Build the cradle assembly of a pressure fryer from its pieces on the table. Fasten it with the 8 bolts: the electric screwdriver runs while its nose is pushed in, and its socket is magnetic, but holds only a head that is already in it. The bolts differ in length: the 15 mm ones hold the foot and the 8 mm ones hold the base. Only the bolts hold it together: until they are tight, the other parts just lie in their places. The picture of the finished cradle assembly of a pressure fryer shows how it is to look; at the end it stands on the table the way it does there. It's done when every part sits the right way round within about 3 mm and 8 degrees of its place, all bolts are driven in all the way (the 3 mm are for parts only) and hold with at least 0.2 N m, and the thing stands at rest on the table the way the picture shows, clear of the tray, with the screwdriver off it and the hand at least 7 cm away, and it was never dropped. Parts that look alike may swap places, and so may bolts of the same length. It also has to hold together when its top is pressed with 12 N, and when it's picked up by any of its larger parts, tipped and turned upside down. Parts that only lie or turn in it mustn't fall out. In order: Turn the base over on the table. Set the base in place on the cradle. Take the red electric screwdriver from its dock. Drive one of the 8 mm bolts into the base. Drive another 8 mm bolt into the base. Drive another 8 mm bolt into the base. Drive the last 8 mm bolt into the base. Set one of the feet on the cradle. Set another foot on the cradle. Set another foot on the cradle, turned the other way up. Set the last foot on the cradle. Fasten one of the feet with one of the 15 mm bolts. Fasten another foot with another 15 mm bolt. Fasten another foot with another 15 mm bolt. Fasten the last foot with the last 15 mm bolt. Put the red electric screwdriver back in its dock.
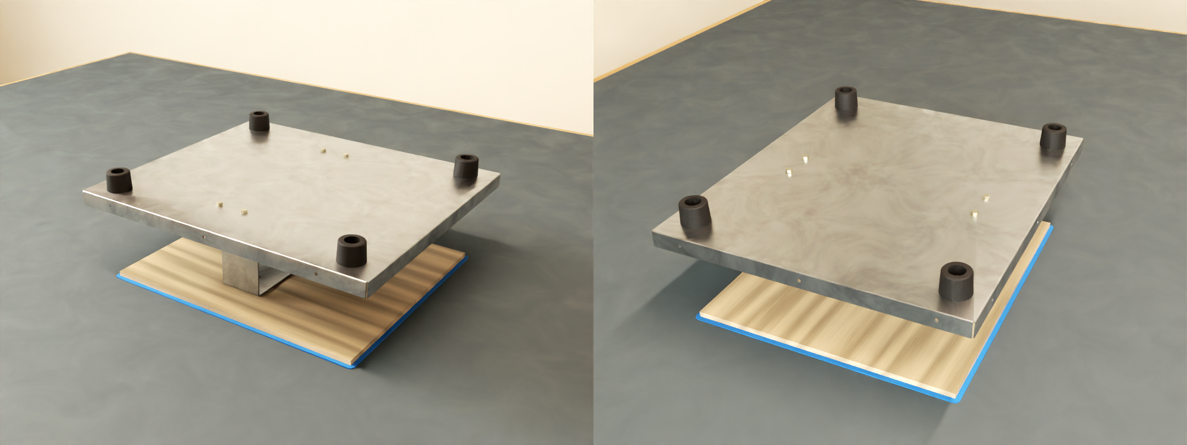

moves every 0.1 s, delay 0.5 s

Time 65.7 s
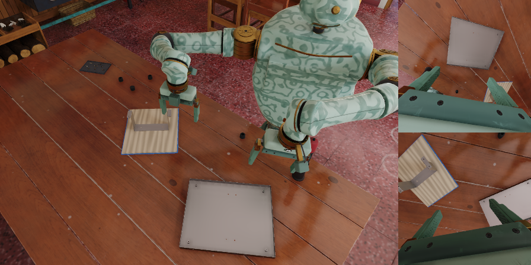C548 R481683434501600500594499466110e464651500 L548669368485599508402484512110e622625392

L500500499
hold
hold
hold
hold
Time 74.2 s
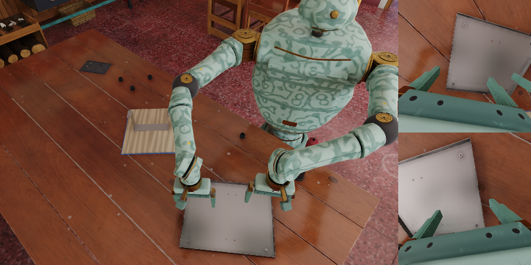C548 R494730371509600498401509513110e486658443 L550723366490599502401490511110e624654386

hold
hold
hold
hold
hold
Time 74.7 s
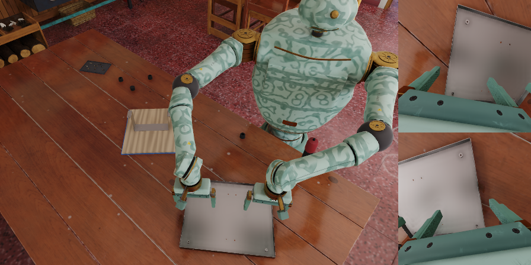C548 R494729371509600499401509513110e486658443 L550730365490599501401490511110e623659387

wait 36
R501501500 L500501500
R502506500 L499506500
R503512500 L498512500500499499500
R504517498 L497516499
R504519498500499500500 L497517498
R504516499 L497515499
R503511500 L498512501
R502508501 L498509502
R502506500 L497507501
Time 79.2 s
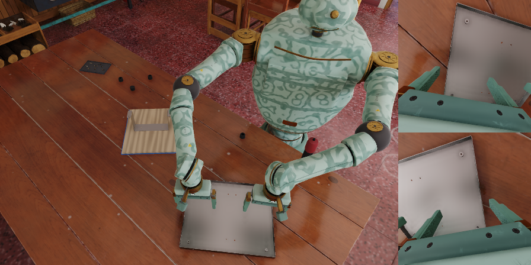C548 R495733371509600499401509513110e488660442 L549733365490600501401490511110e621662388

R503504500 L497505500
R503502500 L498502500
hold
hold
L500500501
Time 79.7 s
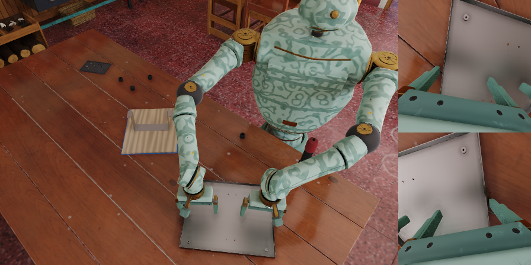C548 R496740371509600499401509512110e490664441 L548741365491600501401491511110e617666390

hold
hold
hold
R501499500 L499499500
R503499500 L497499500
R506500500 L495499501
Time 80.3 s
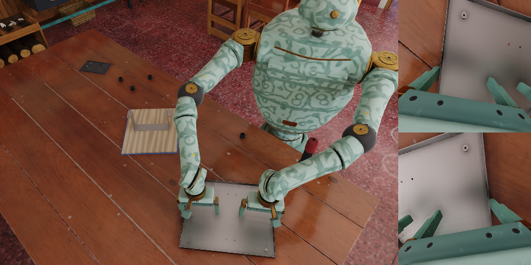C548 R497741370509600499401509512110e490665440 L547742365491600501401490510110e617666391

R509499499 L493499502
R510499499 L492499502
R511499499 L491498503
hold
hold
R512498500
